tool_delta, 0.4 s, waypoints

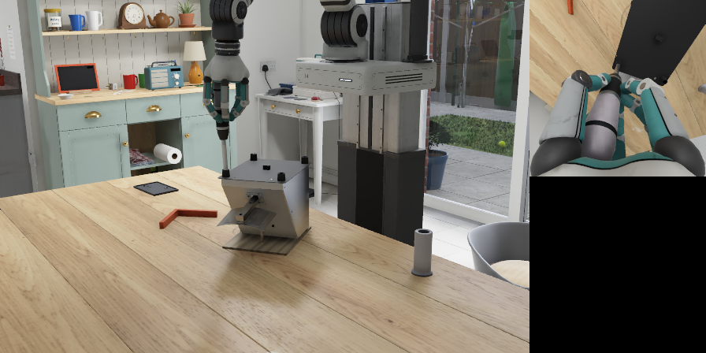R -98 230 1511, -6 100 8, 56 10 -82, 17, tips 0 -31 149, 15 -3 145, 6 6 140, -5 9 142, -17 3 145. Base. Camera 571, -1 24 97, 100 2 0

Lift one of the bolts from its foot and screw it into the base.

R493499499500507568485t499534481i487499493m490491491r509488490l525480488 B500500500
